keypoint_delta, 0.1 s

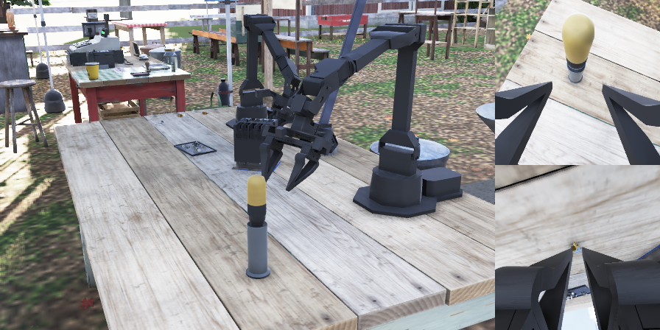R 81 479 1810, -37 91 -19, 23 -11 -97, 12. L 53 350 952, -39 85 -36, -69 -1 73, 62. Camera 525, -1 31 95, 100 2 0

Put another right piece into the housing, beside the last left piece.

R507511505484493496499497492 L500500500
